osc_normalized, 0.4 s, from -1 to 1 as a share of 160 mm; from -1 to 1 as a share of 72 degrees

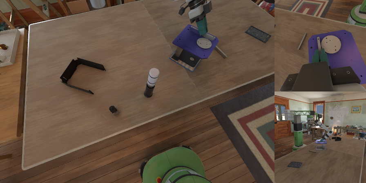R 829 -315 154, -61 -36 -71, -52 85 1, 8. Base. Head -20 68. Camera 495 176 519, 34 -13 -93, -34 -94 0

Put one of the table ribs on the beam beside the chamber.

[-0.002, 0.007, -0.019, 0.000, 0.000, 0.000, 1.00, 0.000, 0.000, 0.000, 0.000, 0.000]
